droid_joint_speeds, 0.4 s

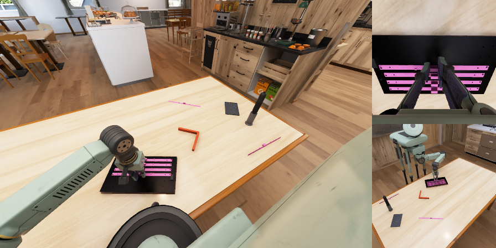R joints -76 89 84 143 87 94 143, 522 20 45, 1 0 -100, 50 86 0, 17. Torso joints 607. Base. Head -30 45. Camera 226 -41 579, 61 -35 -71, -50 -87 0

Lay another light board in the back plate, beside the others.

[-0.01, -0.01, 0.03, 0.00, 0.03, -0.01, 0.01, 0.91, 0.000, 0.000, 0.000, 0.000, 0.00, 0.00]
